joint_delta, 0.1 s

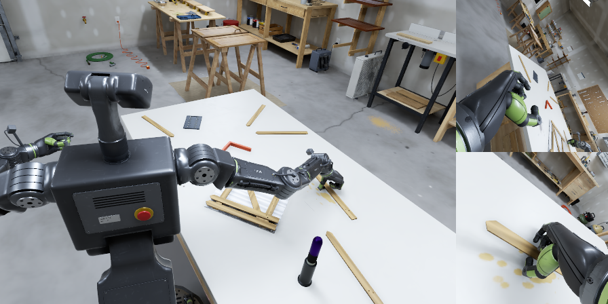R joints -3 64 17 40 37 -50 46, 240 -844 1, 0 0 -100, 8 -100 0, 23, tips 17 21 106, 17 73 108, 7 43 74, -10 40 66, -22 39 60. L joints 19 64 -25 99 143 -35 20, 493 224 248, -1 -100 0, -98 1 21, 24, tips 16 -20 107, 16 -74 107, 6 -43 74, -10 -40 66, -21 -39 59. Torso joints 399. Base. Camera -635 -110 942, 78 -22 -59, -24 -97 4

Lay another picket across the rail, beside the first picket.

R516494490485494510496499m500500499r500500500l500500500 Lt500500500i499500500m500500500r500500500l500500500 B500500500
